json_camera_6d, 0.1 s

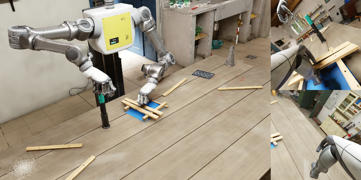R -144 26 1125, 7 86 50, 88 18 -43, 26, tips 15 22 122, 17 80 124, 7 47 80, -10 43 72. L 47 96 1504, -8 95 31, 57 -21 79, 16, tips 16 -29 123, 18 -73 124, 7 -47 80, -11 -43 72. Base. Camera 876, -7 -86 -50
{"right": {"position": [-0.144, 0.026, 1.125], "rotation": [0.461, -0.473, 0.751, 0.885, 0.177, -0.431], "gripper": 0.026, "thumb": [0.015, 0.022, 0.122], "index": [0.017, 0.080, 0.124], "middle": [0.007, 0.047, 0.080], "ring": [-0.010, 0.043, 0.072]}, "left": {"position": [0.047, 0.096, 1.504], "rotation": [-0.815, -0.240, 0.527, 0.573, -0.212, 0.791], "gripper": 0.016, "thumb": [0.016, -0.029, 0.123], "index": [0.018, -0.073, 0.124], "middle": [0.007, -0.047, 0.080], "ring": [-0.011, -0.043, 0.072]}, "base": [0.000, 0.000, 0.000]}

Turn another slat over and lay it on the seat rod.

{"right": {"position": [-0.144, 0.026, 1.125], "rotation": [0.461, -0.473, 0.751, 0.885, 0.177, -0.431], "gripper": 0.026, "thumb": [0.015, 0.022, 0.122], "index": [0.017, 0.080, 0.123], "middle": [0.007, 0.047, 0.079], "ring": [-0.010, 0.043, 0.072]}, "left": {"position": [0.048, 0.101, 1.506], "rotation": [-0.803, -0.251, 0.541, 0.590, -0.209, 0.780], "gripper": 0.015, "thumb": [0.016, -0.029, 0.123], "index": [0.017, -0.073, 0.124], "middle": [0.007, -0.047, 0.080], "ring": [-0.011, -0.044, 0.071]}, "base": [0.000, 0.000, 0.000]}
